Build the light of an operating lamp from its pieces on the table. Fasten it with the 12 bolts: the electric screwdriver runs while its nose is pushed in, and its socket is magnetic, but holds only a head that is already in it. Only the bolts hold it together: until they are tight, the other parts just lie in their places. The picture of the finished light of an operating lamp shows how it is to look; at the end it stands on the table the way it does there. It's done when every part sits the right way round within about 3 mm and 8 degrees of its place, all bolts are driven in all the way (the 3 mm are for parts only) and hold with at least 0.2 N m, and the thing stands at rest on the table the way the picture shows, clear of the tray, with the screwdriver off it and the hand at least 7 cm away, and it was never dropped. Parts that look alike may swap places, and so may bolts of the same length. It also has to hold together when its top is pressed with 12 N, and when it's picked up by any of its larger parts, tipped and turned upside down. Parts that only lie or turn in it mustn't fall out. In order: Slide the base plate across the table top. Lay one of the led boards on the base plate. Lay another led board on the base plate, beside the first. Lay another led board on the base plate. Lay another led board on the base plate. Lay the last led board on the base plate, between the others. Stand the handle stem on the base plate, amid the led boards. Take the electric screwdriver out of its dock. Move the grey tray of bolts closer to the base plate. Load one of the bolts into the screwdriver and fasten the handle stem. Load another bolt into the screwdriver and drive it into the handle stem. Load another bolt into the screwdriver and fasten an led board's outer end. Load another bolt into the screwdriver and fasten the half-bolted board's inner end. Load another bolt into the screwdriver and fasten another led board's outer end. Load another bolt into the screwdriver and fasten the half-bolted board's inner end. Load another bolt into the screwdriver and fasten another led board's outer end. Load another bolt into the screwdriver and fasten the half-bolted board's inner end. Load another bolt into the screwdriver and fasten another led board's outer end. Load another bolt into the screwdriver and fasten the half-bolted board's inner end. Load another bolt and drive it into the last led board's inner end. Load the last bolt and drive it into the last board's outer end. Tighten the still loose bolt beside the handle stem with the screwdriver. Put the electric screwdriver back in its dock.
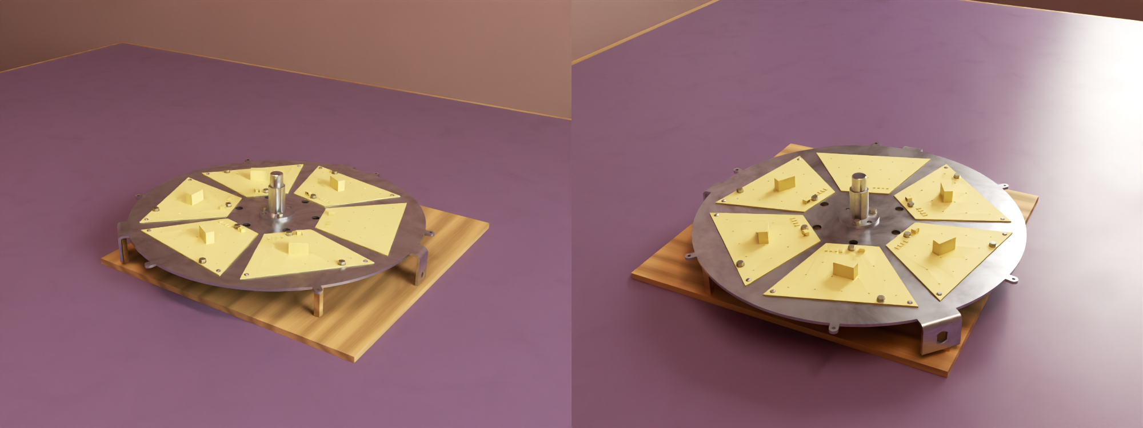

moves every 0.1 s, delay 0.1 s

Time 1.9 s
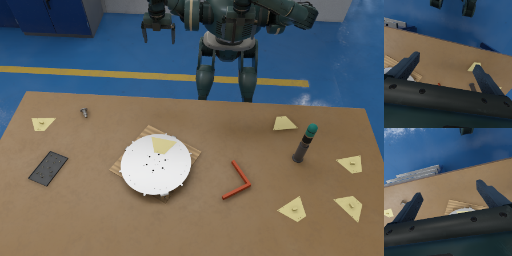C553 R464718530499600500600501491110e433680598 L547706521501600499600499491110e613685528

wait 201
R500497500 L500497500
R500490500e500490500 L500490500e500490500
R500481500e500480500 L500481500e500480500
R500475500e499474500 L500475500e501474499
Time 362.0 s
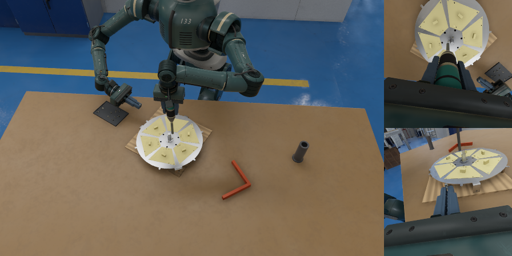C553 R439775485585523453451501413002e379750585 L477737448500600501402499518036e550699449

L493486506
L484486516e485486499
L476490525e478481500
L470494532
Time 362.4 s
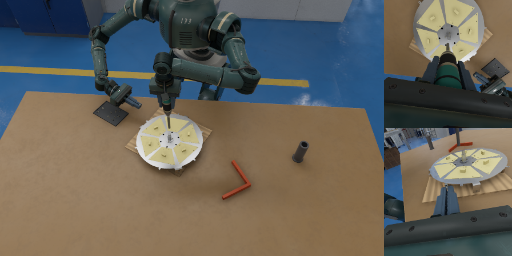C553 R439775485585523453451501413002e379750585 L471732454499600501402499518036e544694449

L468496534
L467496535
L467496537500500501500
L467496537
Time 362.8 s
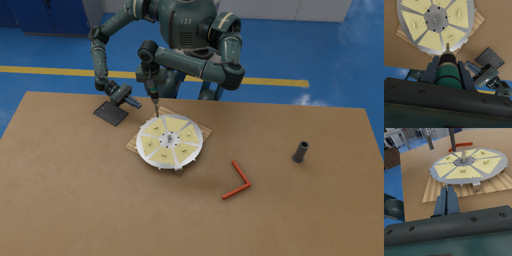C553 R439775485585523453451501413002e379750585 L457731469499600501402499518036e528691450

L467497536
L471499532
L477502526
L485504517
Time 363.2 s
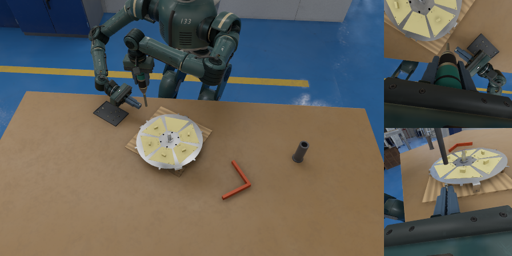C553 R439775485585523453451501413002e379750585 L444731483499600500402499518036e514689454

L492504508
L497502503
hold
hold
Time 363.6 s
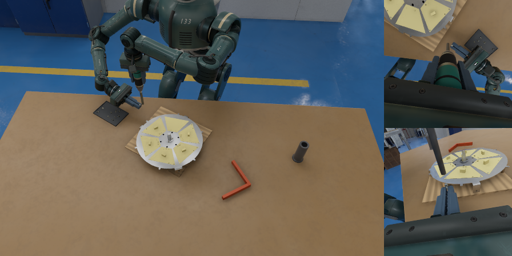C553 R439775485585523453451501413002e379750585 L442732485499600501402499518036e511689454

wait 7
L500499500
hold
hold
hold
hold
L500500500
L495502503
L489505506
L488505506
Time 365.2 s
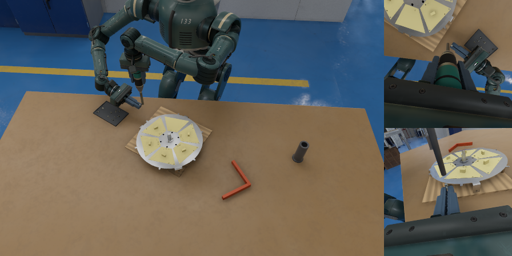C553 R439775485585523453451501413002e379750585 L441733486499600501402499518036e509690455

L493504504
L497501501
hold
hold
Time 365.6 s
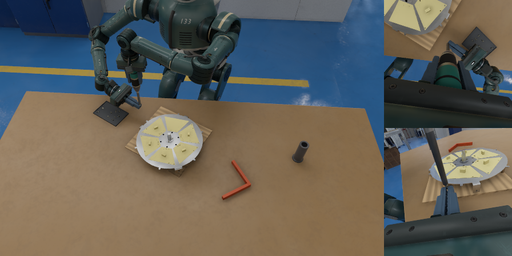C553 R439775485585523453451501413002e379750585 L438735487499600501402499518036e507690456

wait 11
L500500500
L501501500500496500500
L502501500500488500500
R500499500 L502500501500482500500
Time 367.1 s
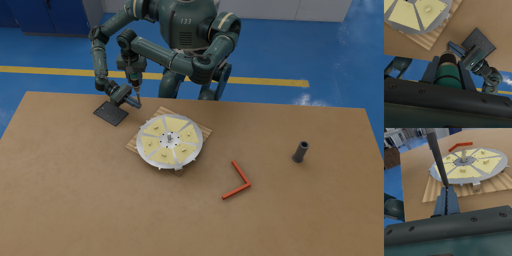C553 R439775485585523453451501413002e379750585 L438736487499600501401498510036e507690456

L500500502500480499500
L499500501500480499500
L498500500500480500500
L499499499500481500500
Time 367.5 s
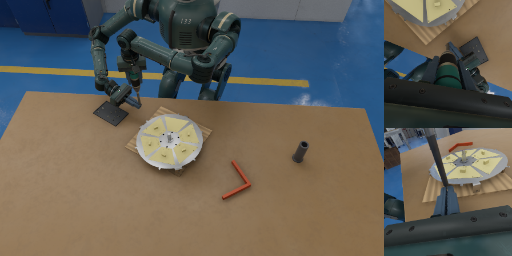C553 R438775485585523453451501413002e379750585 L438736487499600500402499481036e507689456

L501500499500481500500
L502500500500480500500
L502499500500480500500
L501499501
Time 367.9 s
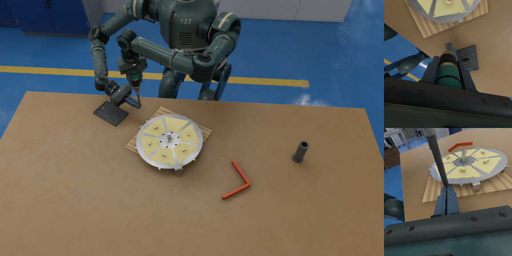C553 R439775485585523453451501413002e379750585 L438736487499600500412499453036e508688456

L499500501500505500500
L499500501500516500500
L500500500500520500500
L500500500500520500500
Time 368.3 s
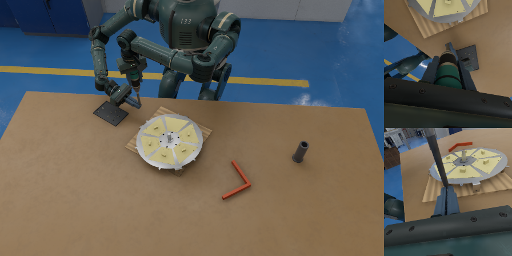C553 R439775485585523453451501413001e379750585 L438736487499600500405499468036e507689456

L500500500500520500500
L500499500500520500500
L500499500500520500500
L500500500500520500500
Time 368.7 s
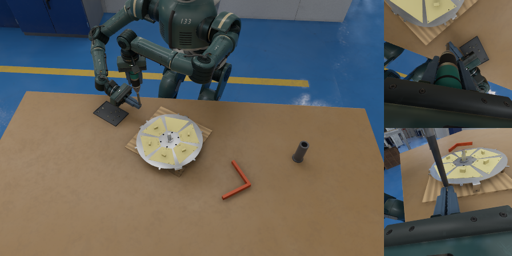C553 R439775485585523452451501413002e379750585 L438736487499600500400499497036e507690456

L500501500500519500500
L500500500500519500500
L500500500500520500500
L500500500500520500500
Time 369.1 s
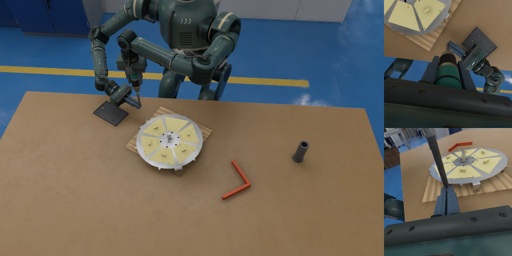C553 R439775485585523453451501413002e379750585 L438736487499600500403499526036e507691456

L500500500500519500500
L500499500500519500500
L500499500500520500500
L500500500500520500500
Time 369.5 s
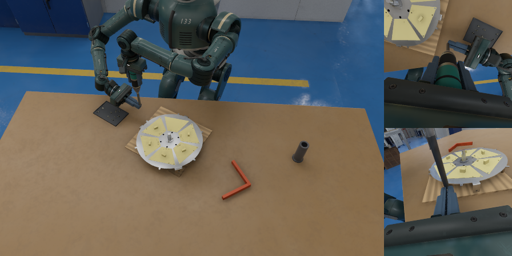C553 R439775485585523453451501413001e379750585 L439736487499600501415499553036e507692455

L500500500500519500500
L500500500500513500500
L500500500500502500500
L500500500500496500500
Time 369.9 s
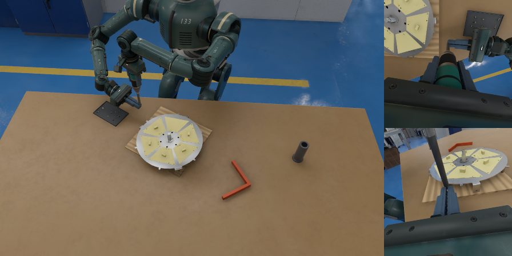C553 R439775485585523453451501413002e379750585 L439736487499600501426499567036e507693455

hold
hold
hold
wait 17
R500500500500500500514
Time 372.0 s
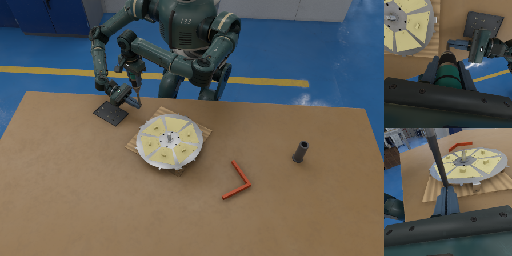C553 R439775485585523453451501413002e379750585 L439736487499600501424499565036e507693455

R500500500500500500507
hold
hold
R499500501 L500497500
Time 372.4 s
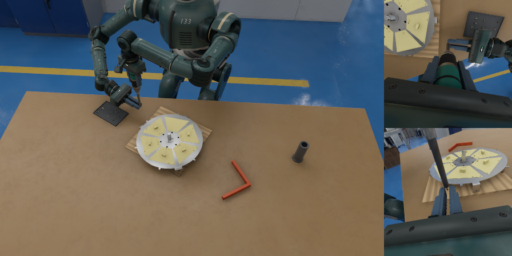C553 R439775485585523453451501413008e379750585 L439737487499600501424499565036e507693455

R498500502 L500495500
R494500504502501501500 L501494496500499500500
R489500506504501503500 L502494488500496500500
R484502506508501508500 L505496475500493500500
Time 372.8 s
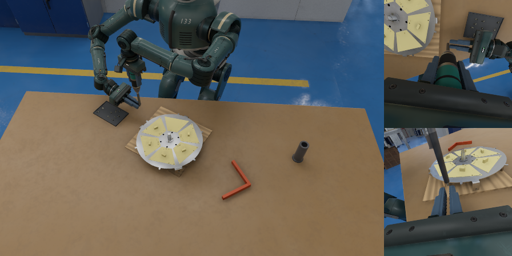C553 R436775487584526452450503413008e377748587 L439735485499600501422499563036e508692455

R480505505513502512500 L508500462500490500500
R478507504517503516500 L510503452500487500500
R477509503519504518500 L509504448500486499500
R477509504519505519500 L508504447500486499500
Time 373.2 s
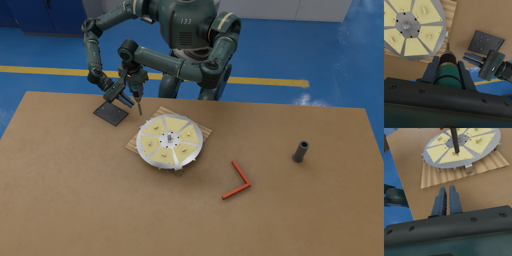C553 R427778488574553458445511417008e371736585 L442736466500600501412499548036e515694452

R476509505519506519500 L507504447499486500500
R475508505519507519500 L508504448499486500500
R475507505518507519500 L509504448499486500500
R475507505517508520500 L507506453500487500500
